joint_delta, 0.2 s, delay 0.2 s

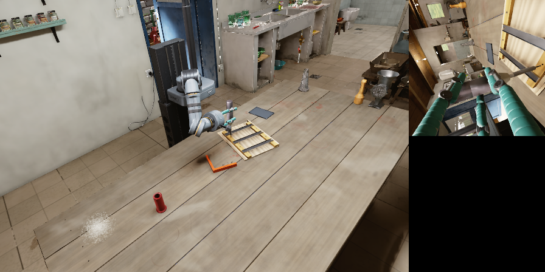R joints 25 13 58 89 -1 125 39, 489 -40 955, -15 96 -25, 53 -14 -84, 52. Torso joints 704. Base. Camera 1296 -894 1657, -64 51 -58, 67 73 -10

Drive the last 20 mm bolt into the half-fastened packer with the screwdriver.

R501497511487500503501461
